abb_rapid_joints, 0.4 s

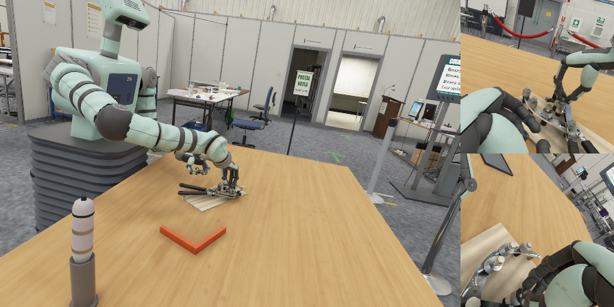R joints 73 45 -70 78 96 -44 -7, 605 -87 52, 10 3 -99, 49 87 7, 1, tips 12 33 104, 20 47 105, 6 46 104. L joints 17 3 -40 107 -10 -61 121, 482 -56 54, 44 -74 -50, -86 -51 0, 4, tips 15 -27 90, 15 -52 91, 5 -36 62. Torso joints 206. Base. Camera 739 -945 449, -16 94 -30, 97 21 14
T_ROB_R: MoveAbsJ [72.8,45.2,-70.5,78.5,96.3,-43.6,-6.8], vmax, fine, tool0;
T_ROB_R: g_MoveTo 1.2;
T_ROB_R: Set_thumb [12.3,33.2,103.8];
T_ROB_R: Set_index [19.8,47.5,105.0];
T_ROB_R: Set_middle [5.6,46.4,104.3];
T_ROB_L: MoveAbsJ [17.2,3.1,-39.7,107.5,-10.2,-61.1,121.5], vmax, fine, tool0;
T_ROB_L: g_MoveTo 4.2;
T_ROB_L: Set_thumb [15.0,-27.1,90.2];
T_ROB_L: Set_index [14.9,-51.6,91.4];
T_ROB_L: Set_middle [5.3,-36.2,62.4];
Set_torso [206.3];
Set_base [0.0,0.0,0.0];

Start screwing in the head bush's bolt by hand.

T_ROB_R: MoveAbsJ [67.2,42.6,-65.3,91.6,52.5,-63.8,72.6], vmax, fine, tool0;
T_ROB_R: g_MoveTo 0.0;
T_ROB_R: Set_thumb [13.2,34.6,103.5];
T_ROB_R: Set_index [19.1,45.8,104.4];
T_ROB_R: Set_middle [5.6,45.7,103.9];
T_ROB_L: MoveAbsJ [17.2,3.0,-39.6,107.8,-10.0,-61.4,121.4], vmax, fine, tool0;
T_ROB_L: g_MoveTo 4.0;
T_ROB_L: Set_thumb [15.0,-27.0,90.3];
T_ROB_L: Set_index [14.8,-51.6,91.4];
T_ROB_L: Set_middle [5.2,-36.3,61.7];
Set_torso [205.0];
Set_base [0.0,-0.1,0.0];
